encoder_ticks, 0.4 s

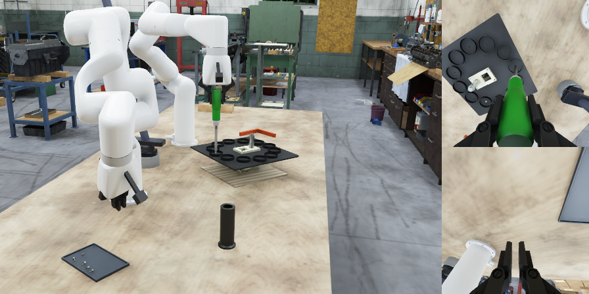R joints -31 -12 -37 146 -10 66 -30, 150 -588 114, -17 33 -93, -53 -82 -20, 9. L joints 142 44 -109 108 41 90 -47, 297 -58 305, 1 -2 -100, -95 -30 -1, 34. Camera 630 -1581 596, -19 94 -29, 98 21 2
1691,1910,1624,3708,1939,2802,1704,9,3661,2550,802,3272,2519,3066,1517,34

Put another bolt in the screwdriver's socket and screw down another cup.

1633,2059,1569,3674,1956,2623,1766,9,3660,2549,802,3270,2519,3068,1518,0
